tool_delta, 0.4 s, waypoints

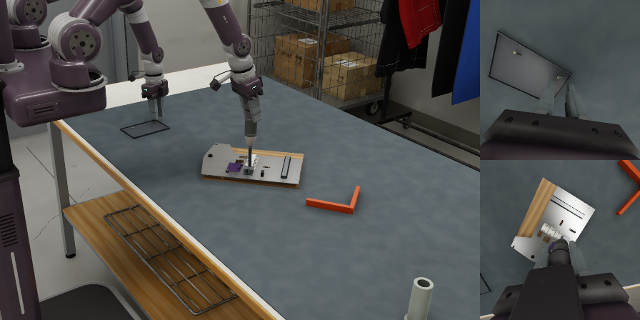R 53 647 1578, 23 97 12, 51 -1 -86, 36. L -280 809 1951, 4 100 -3, 51 1 86, 24. Base. Camera 845, 1 45 89, 100 -2 0

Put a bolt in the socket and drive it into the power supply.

R499499504500500500490 L501500502500500495508 B500500500
